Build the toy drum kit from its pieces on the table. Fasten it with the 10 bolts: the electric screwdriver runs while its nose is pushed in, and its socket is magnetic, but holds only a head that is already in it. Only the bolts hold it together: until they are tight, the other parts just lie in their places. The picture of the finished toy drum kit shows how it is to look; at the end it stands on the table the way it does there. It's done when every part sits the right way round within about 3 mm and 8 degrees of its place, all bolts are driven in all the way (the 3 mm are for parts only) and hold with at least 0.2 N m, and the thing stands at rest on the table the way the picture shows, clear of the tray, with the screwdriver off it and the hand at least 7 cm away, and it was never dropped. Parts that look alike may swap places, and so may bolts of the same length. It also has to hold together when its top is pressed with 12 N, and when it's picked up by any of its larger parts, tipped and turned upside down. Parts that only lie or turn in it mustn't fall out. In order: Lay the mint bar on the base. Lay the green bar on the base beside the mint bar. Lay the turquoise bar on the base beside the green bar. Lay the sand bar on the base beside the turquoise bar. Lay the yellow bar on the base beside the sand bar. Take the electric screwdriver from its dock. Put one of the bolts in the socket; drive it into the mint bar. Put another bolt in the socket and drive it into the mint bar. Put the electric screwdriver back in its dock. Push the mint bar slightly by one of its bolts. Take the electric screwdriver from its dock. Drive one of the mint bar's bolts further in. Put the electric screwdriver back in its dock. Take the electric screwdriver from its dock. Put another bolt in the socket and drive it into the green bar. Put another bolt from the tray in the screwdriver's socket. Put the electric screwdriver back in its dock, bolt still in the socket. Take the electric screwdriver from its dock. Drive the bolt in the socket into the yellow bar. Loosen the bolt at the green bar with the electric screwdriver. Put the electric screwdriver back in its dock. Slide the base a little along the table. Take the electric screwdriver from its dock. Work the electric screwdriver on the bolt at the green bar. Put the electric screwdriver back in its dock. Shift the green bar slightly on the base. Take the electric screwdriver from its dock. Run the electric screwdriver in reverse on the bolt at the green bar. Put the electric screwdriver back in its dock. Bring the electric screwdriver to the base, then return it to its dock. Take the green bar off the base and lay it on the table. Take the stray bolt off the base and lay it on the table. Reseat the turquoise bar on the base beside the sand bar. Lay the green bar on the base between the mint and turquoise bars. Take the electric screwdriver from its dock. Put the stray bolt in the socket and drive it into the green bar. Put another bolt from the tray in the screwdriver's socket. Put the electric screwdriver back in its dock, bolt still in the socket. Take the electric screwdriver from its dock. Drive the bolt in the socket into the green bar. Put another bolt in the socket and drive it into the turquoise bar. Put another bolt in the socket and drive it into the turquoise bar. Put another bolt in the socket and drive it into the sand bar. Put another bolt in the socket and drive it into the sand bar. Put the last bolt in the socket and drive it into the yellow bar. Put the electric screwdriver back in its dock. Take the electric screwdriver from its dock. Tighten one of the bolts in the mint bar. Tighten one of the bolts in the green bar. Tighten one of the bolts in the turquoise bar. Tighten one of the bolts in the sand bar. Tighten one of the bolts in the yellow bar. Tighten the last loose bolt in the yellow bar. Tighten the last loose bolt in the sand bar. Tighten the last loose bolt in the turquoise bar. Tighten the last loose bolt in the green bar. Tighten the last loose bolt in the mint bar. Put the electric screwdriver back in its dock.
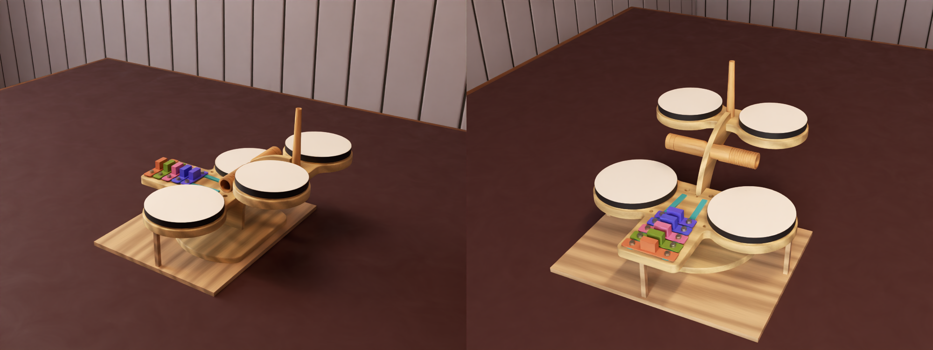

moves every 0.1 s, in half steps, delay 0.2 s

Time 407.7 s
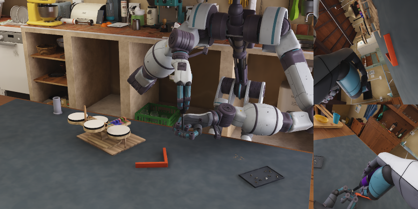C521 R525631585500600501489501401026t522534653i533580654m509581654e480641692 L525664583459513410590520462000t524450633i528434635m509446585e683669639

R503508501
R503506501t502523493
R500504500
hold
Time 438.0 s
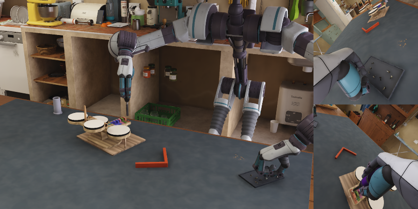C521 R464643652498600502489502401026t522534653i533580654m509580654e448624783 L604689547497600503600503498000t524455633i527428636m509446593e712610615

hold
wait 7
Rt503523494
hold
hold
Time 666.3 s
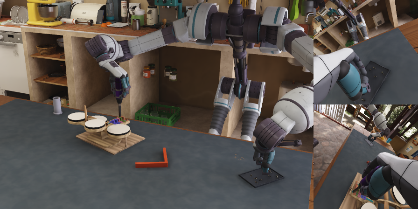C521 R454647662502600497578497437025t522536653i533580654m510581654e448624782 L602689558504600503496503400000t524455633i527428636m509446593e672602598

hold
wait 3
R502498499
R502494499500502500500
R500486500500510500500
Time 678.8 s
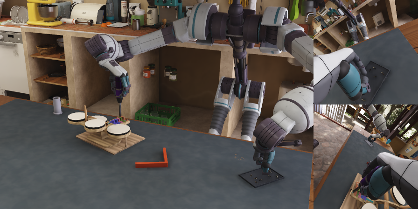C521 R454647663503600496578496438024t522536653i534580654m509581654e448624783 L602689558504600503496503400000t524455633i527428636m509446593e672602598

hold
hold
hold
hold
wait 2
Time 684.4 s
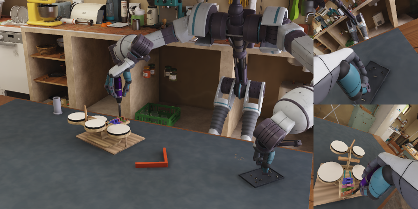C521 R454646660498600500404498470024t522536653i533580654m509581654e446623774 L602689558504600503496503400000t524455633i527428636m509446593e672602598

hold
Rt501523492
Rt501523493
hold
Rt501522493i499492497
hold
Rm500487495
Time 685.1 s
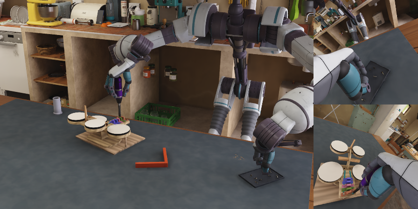C521 R454646660498600500405498470024t521536653i533579654m509581654e446623774 L602689558504600503496503400000t524455633i527428636m509446593e672602599

Rt501524493i498491498m499486495
Rt501524492m499486494
hold
hold
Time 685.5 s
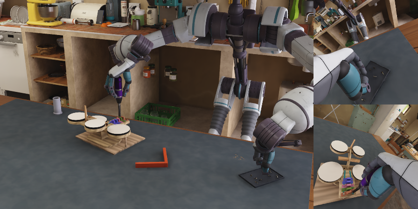C521 R454646660498600500405498470024t521536653i533580654m509581654e446623774 L602689558504600503496503400000t524455633i527428636m509446593e672602599

Rt501523493
hold
Ri499491497
Rt501522493
hold
Ri498492498m500487495
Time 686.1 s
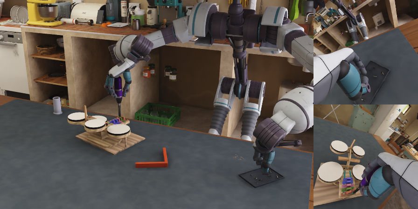C521 R454646660498600500405498470024t521536653i534579654m509581654e446623774 L602689558504600503496503400000t524455633i527428636m509446593e672602599

Rt502523493
Rm500486495
R503500501
R503502501t501523493
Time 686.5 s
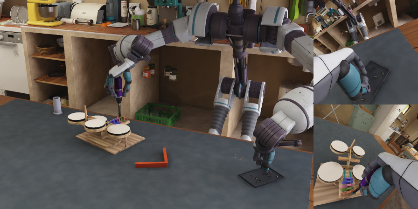C521 R454646660498600500405498470025t522536653i533580654m509581654e446623774 L602689558504600503496503400000t524455633i527428636m509446593e672602598

Rt501522493
R500502500m499487494
Rm499487495
hold
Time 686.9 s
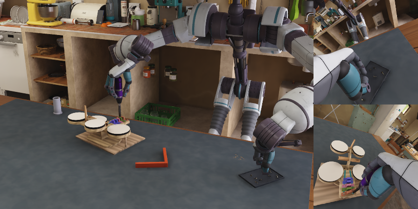C521 R454647660497600500405498470025t522536653i533580654m509581654e446624774 L602689558504600503496503400000t524455633i527428636m509446593e672602599

R500500500500496500500t501523493
R500500500500484500500i499491497m500486495
R501500502500470500500
R502500503500464500500
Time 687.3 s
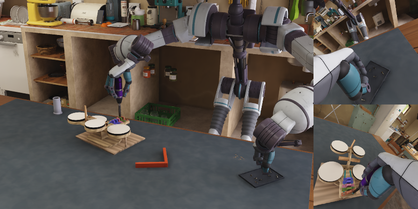C521 R454647660497600500406498466024t522536653i533580654m509581654e446622776 L602689558504600503496503400000t524455633i527428636m509446593e672602599

R502500503499464498500
R501498502499464498500
R500498500499462498500t501524493
R500498500497462499500
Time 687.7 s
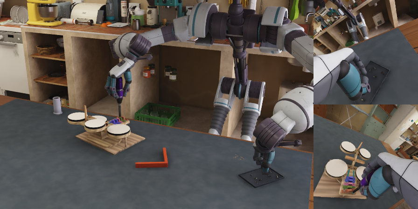C521 R455647661497600500418498443024t522536653i534579654m509581654e445615785 L602689558504600503496503400000t524455633i527428636m509446593e672602599

R498496501497462499500
R501498502499462498500t501523493
R500498500499462498500
R500498500497462499500m499487495
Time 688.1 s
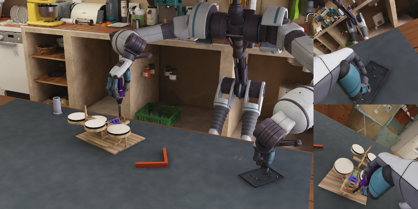C521 R455647661497600499434498425024t522536653i534579654m509581654e445606794 L602689558504600503496503400000t524455633i527428636m509446593e672602599

R501500502497464499500
R502498503499464498500
R499498503499462498500
R498500501499462498500
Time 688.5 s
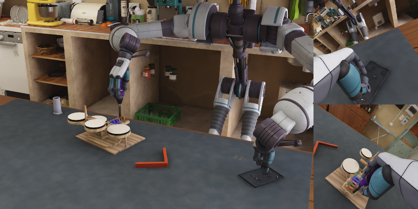C521 R455647661498600499456498410024t522536653i534579654m509581654e445598800 L602689558504600503496503400000t524455633i527428636m509446593e672602598

R498500501499462498500
R498498501499464498500
R498498501500464500500
R498500501500464500500
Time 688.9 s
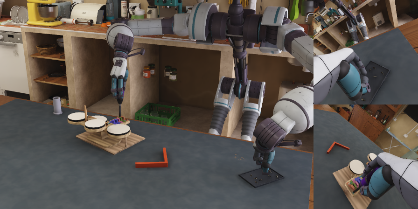C521 R455647661499600498482498402024t522536653i534579654m509581654e446592802 L602689558504600503496503400000t524455633i527428636m509446593e672602599

R500500500499462498500
R500500500499462498500
R501500502500464500500
R499500503500464500500
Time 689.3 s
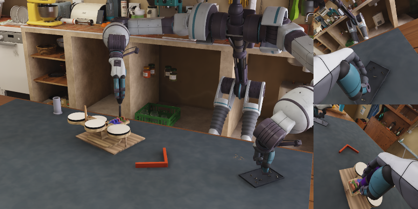C521 R455647662499600497509497400024t522536653i534579654m509581654e445593802 L602689558504600503496503400000t524455633i527428636m509446593e672602598

R498500501502464499500m500486495
R498500501502462499500
R498500501502462499500
R498500501500464500500m499487495
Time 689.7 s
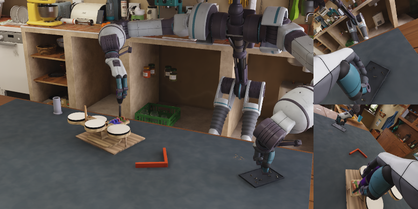C521 R455647662500600497535498406024t522536653i534579654m509581654e445599799 L602689558504600503496503400000t524455633i527428636m509446593e672602598

R500500500500464500500
R501500502502464499500
R498500501502462499500
R498500501502462499500
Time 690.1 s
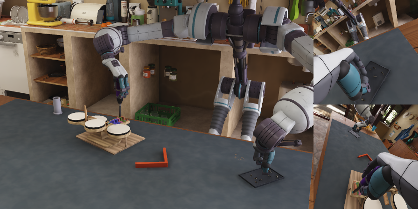C521 R455647662500600497559497419024t522536653i534579654m509581654e445607793 L602688558504600503496503400000t524455633i527428636m509446593e672602599

R498500501503466501500
R500500500503480501500
hold
hold
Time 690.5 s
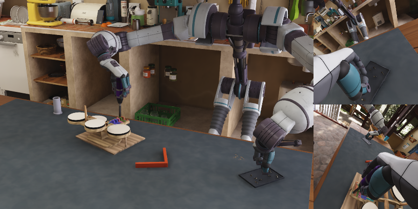C521 R455647663501600497577497437024t522536653i534579654m509581654e445613785 L602689558504600503496503400000t524455633i527428636m509446593e672602599

hold
hold
hold
Re522584479
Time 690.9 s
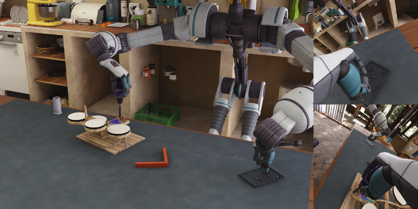C521 R455647663501600498578498437024t522536653i534579654m509581654e445613785 L602689558504600503496503400000t524455633i527428636m509446593e672602599

hold
Rt502523493
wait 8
R501498502
R498492501499504498500
R497484499499514498500
R497478499500528496500
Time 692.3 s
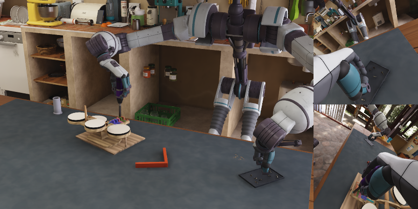C521 R455647663501600498578498437024t522536653i534579654m509581654e445613786 L602689558504600503496503400000t524455633i527428636m509446593e672602599

R498478501500546496500
R498482501500560496500
R501484502499566498500
R504488502497568499500i498492498
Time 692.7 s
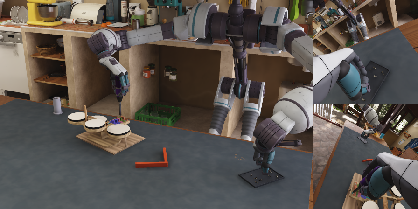C521 R454643663504600498554496416024t522536653i534579654m509581654e445605794 L602689558504600503496503400000t524455633i527428636m509446593e672602598

R504490500498568501500
R504494500498568501500
R503498498498570501500t501523493
R503498498498570501500
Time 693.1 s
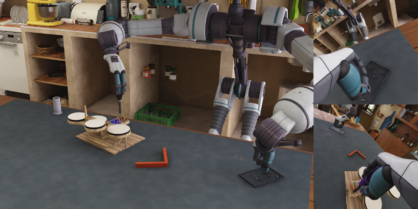C521 R455642663502600497515497401024t522536653i533580654m509581654e446590803 L602688558504600503496503400000t524455633i527428636m509446593e672602599

R503496498498568501500
R502496499498568501500t501522493
R501496497498570501500
R501496497499570503500e494586449
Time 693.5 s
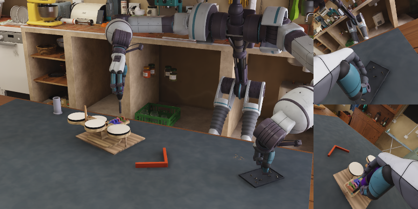C521 R455642662501600496460496408024t522536653i533580654m509581654e446591803 L602689558504600503496503400000t524455633i527428636m509446593e672602598

R501496497499568503500
R500498496502568503500
R501500497502568503500
R501498494502560503500
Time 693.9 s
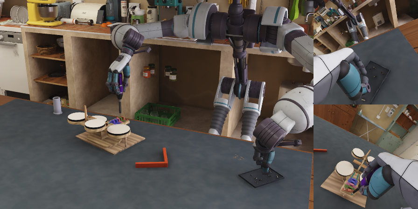C521 R455641662499600494425495434024t522536653i533580654m509581654e445609791 L602689558504600503496503400000t524455633i527428636m509446593e672601599

R502496496504546502500
R502498499503530501500
hold
Rt500522493
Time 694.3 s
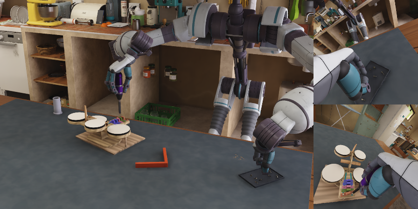C521 R455642661497600496406496467024t522536653i533580654m509581654e446622777 L602689558504600503496503400000t524455633i527428636m509446593e672601599

hold
hold
R502498499501502502500
hold
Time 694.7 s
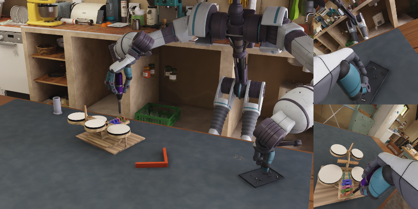C521 R455642661496600497405495470024t522536653i533580654m509581654e446623776 L602689558504600503496503400000t524455633i527428636m509446593e672601599

hold
hold
hold
hold
hold
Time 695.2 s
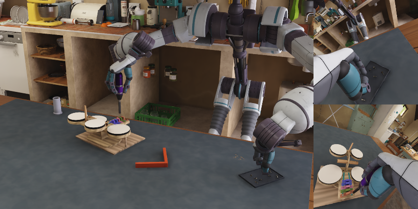C521 R455642661496600497405495471024t522536653i533580654m509581654e446623775 L602689558504600503496503400000t524455633i527428636m509446593e672601599

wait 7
R500502500
R499506498
R497510499
R497512499499498498500
R500512500
R501510502500500500500
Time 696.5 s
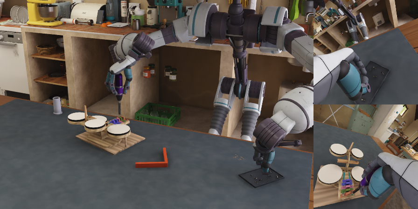C521 R454644661496600497405495470024t522536653i533580654m509581654e447624776 L602689558504600503496503400000t524455633i527428636m509446593e672602599

R501506502
R500502500
R500500500
hold
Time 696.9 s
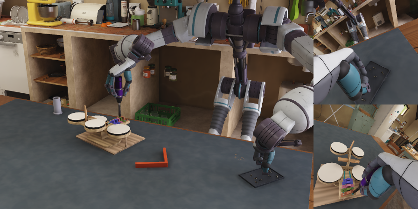C521 R454646661496600497405495470024t522536653i533580654m509581654e447624777 L602689558504600503496503400000t524455633i527428636m509446593e672601599

hold
hold
hold
hold
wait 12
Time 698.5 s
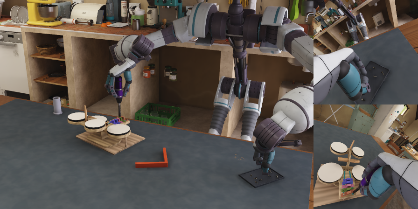C521 R454646661496600497405495470024t522536653i533580654m509581654e447624777 L602689558504600503496503400000t524455633i527428636m509446593e672601599

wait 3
R500500500
hold
R500502500
hold
hold
R502500499
hold
R500500500500492500500
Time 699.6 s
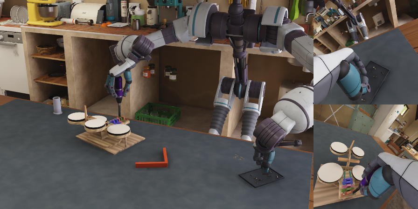C521 R454646661496600497405495470024t522536653i533580654m509581654e447624776 L602689558504600503496503400000t524455633i527428636m509446593e672602599

R499500503500478500500
R499500503500466500500
R499500503500462500500
R499500503499462498500
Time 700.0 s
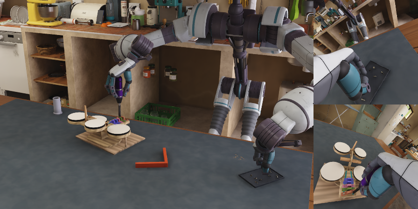C521 R454646661496600497410495458024t522536653i533580654m509581654e446620782 L602689558504600503496503400000t524455633i527428636m509446593e672602599

R499500503499462498500
R498500501499462498500
R498500501499464498500
R498500501499464498500
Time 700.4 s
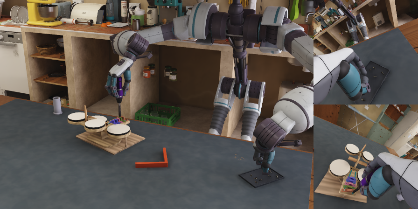C521 R454646661498600496427496432024t522536653i533580654m509581654e446611792 L602689558504600503496503400000t524455633i527428636m509446593e672602599

R500498500499462498500
R500500500499462498500
R500500500499462498500
R498498501497462499500
